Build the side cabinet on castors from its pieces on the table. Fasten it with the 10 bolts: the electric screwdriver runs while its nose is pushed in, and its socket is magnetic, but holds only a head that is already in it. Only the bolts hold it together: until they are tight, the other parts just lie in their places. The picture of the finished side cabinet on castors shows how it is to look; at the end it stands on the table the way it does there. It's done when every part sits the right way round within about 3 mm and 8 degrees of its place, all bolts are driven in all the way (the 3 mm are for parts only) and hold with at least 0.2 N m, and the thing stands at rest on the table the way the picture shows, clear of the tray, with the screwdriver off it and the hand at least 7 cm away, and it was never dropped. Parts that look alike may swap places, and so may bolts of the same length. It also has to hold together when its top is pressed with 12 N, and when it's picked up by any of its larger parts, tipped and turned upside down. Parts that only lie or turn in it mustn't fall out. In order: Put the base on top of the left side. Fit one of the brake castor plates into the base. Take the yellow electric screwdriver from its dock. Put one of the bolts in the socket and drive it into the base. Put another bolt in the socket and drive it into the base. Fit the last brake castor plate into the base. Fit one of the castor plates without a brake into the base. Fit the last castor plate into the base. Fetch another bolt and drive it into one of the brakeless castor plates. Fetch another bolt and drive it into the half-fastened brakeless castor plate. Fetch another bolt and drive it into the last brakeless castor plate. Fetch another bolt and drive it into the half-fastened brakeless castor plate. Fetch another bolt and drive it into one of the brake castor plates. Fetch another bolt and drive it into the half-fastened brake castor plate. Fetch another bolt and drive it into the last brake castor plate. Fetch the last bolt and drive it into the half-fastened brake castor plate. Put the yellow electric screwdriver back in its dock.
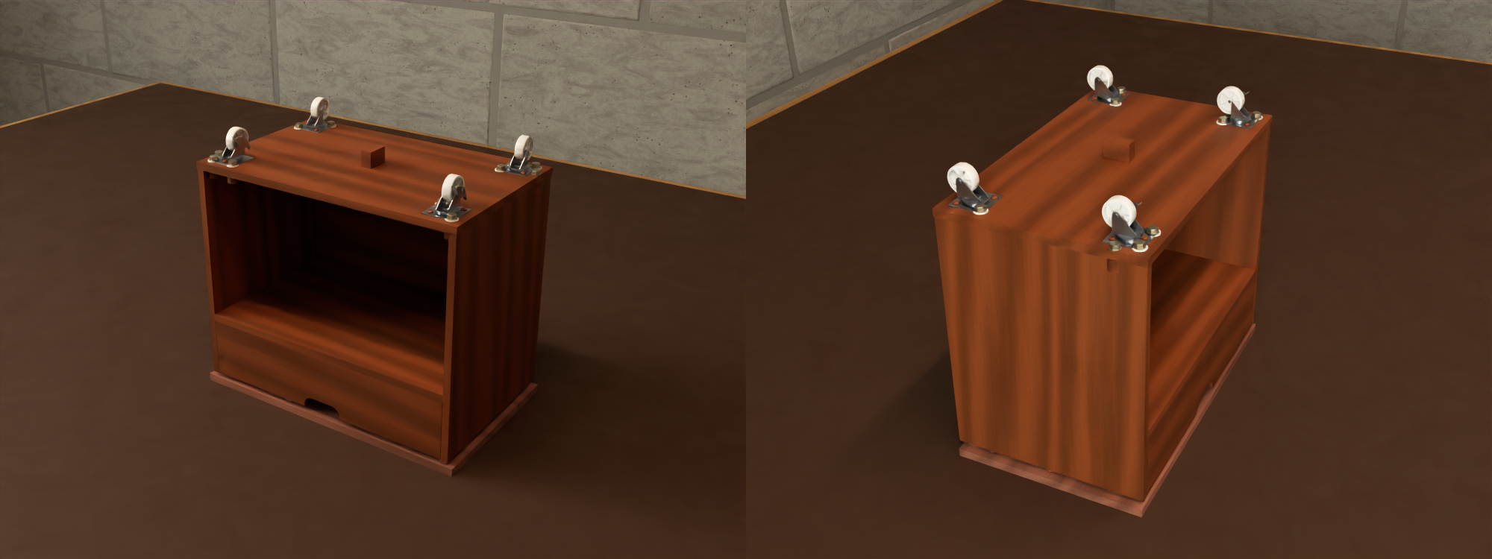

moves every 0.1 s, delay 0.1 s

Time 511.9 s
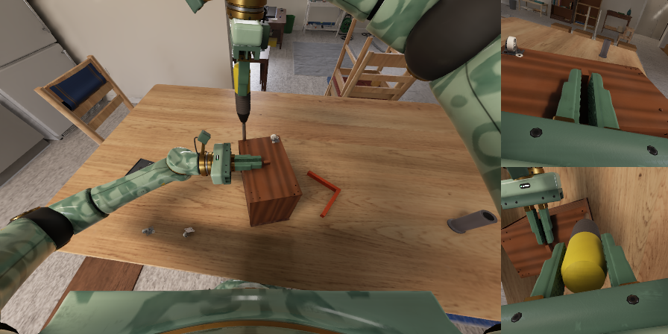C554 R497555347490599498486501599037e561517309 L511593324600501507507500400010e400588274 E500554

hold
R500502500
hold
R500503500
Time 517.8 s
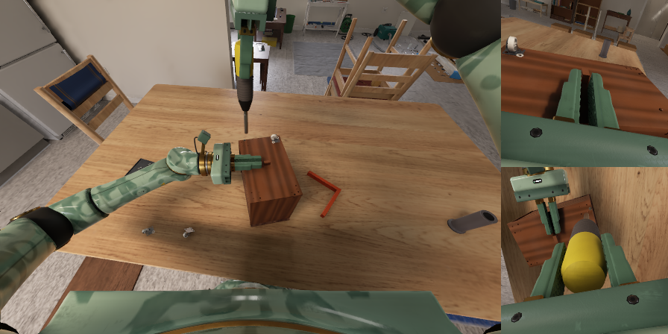C554 R500543343491600498487501599037e566510306 L511593324600501507507500400010e400587274 E500554

R517498470 L478487498501500502500
R517499469e528507499 L468488500503501505500
R516499469 L458498505508503511500
R515499473 L454510509512504517500
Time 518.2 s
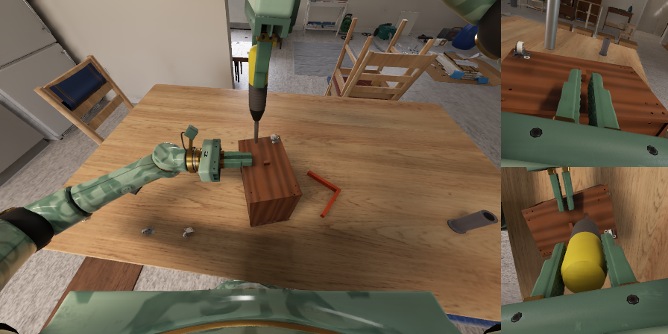C554 R507542330490600498487501599037e578511305 L500588323600506506506504400010e390580271 E500554

R511498481 L451517511514505521500
R507499487 L450522510515506522503
R503499493 L449525511515506523500e486471497
R501498498500500500500 L448526512514507523500
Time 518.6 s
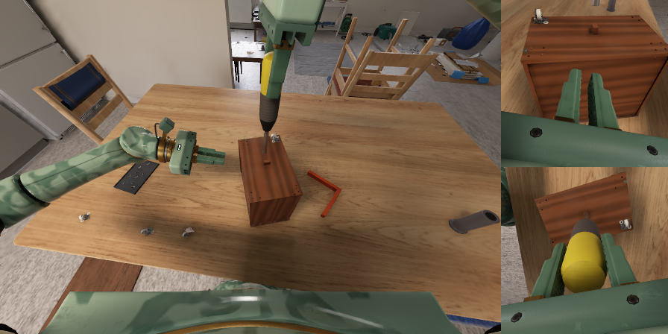C554 R511542324491600498486501599037e582511305 L483594327595530503497521402010e383570270 E500554

R500498499 L448526511513508523500
L448526510513510523503
L447524511512511523497
L447522511511512523500
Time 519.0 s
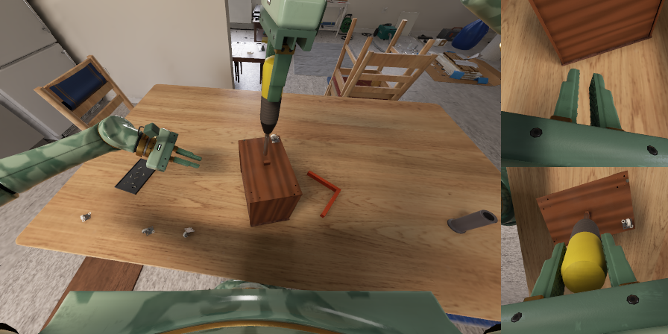C554 R511543324491600497486501599037e583512305 L459608332579562502474536411012e379560269 E500554

L448521512510512523500
L448520512510513523500
L446520512509514523500
L444520511507515523500
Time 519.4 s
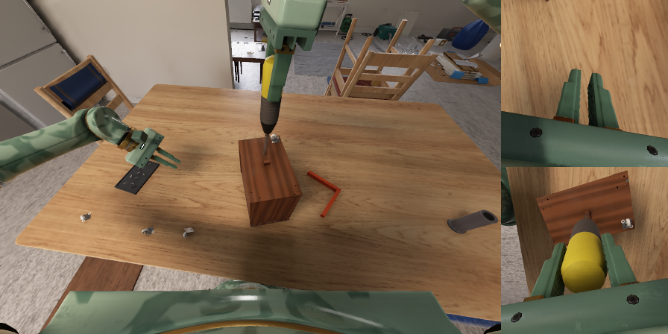C554 R511543324491600498486501599037e583512305 L437617336556583500447536423010e379556271 E500554

L445521510506515523503
L445522510505516523500
L445521510504516523497
L447520510503516523500
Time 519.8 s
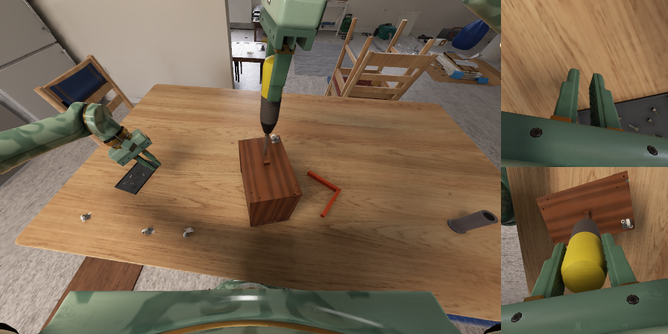C554 R511543324491600498486501599037e583512305 L417624340531595498426523437013e380554273 E500554

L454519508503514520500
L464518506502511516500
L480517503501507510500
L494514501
